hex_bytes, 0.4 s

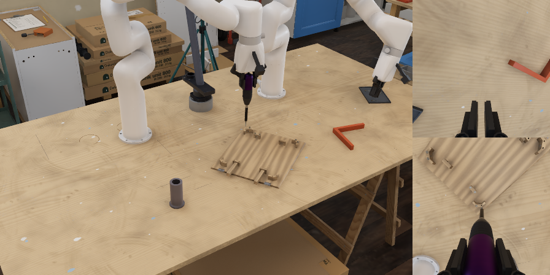R 148 756 1556, 1 100 0, -95 1 -32, 35. L 669 868 1698, -27 95 -18, -67 -31 -67, 8. Camera 983, 0 54 84, 100 0 0

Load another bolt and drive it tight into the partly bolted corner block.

800801800800800800FEA6E53D671F8D5771466E61
